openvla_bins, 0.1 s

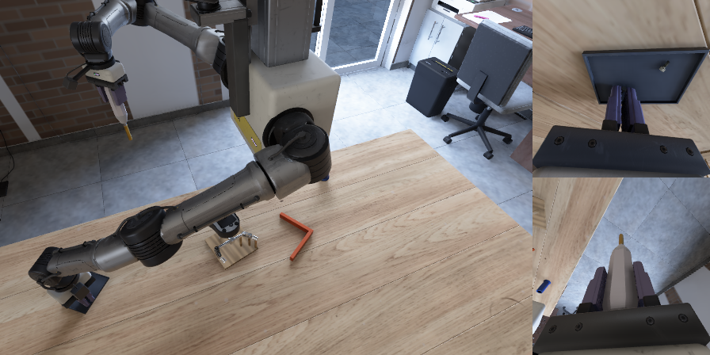R -438 -232 925, -2 68 74, -93 -28 24, 34. L -519 347 920, 10 72 68, 50 -63 60, 6. Base. Camera 1701, 2 -68 -73

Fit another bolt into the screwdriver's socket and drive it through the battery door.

128 128 128 128 128 128 0 128 128 129 128 128 128 13 128 128 128
